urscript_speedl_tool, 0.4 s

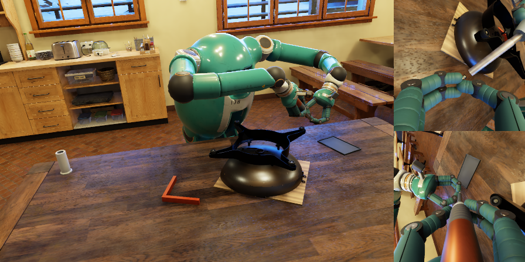R 369 390 1016, 58 66 48, -34 73 -59, 18, tips 0 -19 146, 12 16 146, -12 18 146. L 437 480 1080, -57 69 -45, -81 -56 17, 0, tips 0 5 129, 12 -4 130, -12 -3 130. Base. Camera 614, -3 41 91, 100 8 0

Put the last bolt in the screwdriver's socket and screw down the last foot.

speedl(in_tool([0.000, -0.002, 0.012, -0.01, 0.01, 0.00]), a=5) # right
rq_move(249) # right
set_thumb([0.000, 0.000, 0.000]) # right
set_index([0.000, 0.000, 0.000]) # right
set_middle([0.000, 0.001, 0.003]) # right
speedl(in_tool([0.001, 0.001, -0.002, 0.00, 0.00, 0.00]), a=5) # left
rq_move(255) # left
set_thumb([0.000, 0.000, 0.000]) # left
set_index([0.000, 0.000, 0.000]) # left
set_middle([0.000, 0.000, 0.000]) # left
set_base([0.000, 0.000, 0.000])
